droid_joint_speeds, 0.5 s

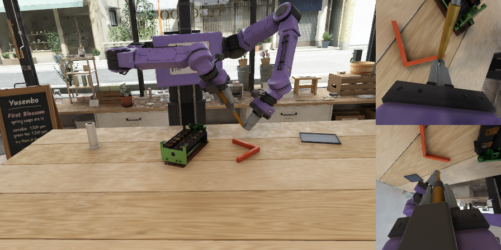R joints 91 18 90 78 -34 -86 117, 494 79 215, -25 52 -82, -64 -72 -26, 30. L joints 129 37 16 107 7 -43 102, 449 180 80, -9 -58 -81, -97 -14 21, 4. Torso joints 717. Base. Camera 1412 -186 475, -93 12 -35, 14 99 -6

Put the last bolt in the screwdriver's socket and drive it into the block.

[-0.01, 0.00, -0.01, 0.01, -0.02, 0.03, 0.00, 1.00, 0.00, 0.00, 0.00, 0.00, 0.00, 0.00, 0.00, 1.00, 0.000, 0.000, 0.000, 0.000]
